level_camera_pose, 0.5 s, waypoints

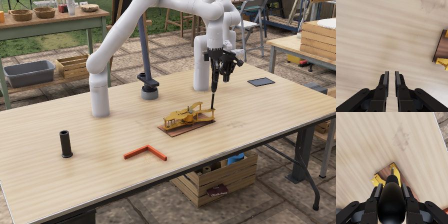R 223 628 1691, 5 100 1, 3 1 -100, 34. L 307 705 1872, 0 100 0, -73 0 -68, 11. Camera 876, 0 44 90, 100 1 0
R556657673505600501503501400034 L577676718500600500427500432011

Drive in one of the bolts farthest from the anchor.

R556659672506600501502500400024
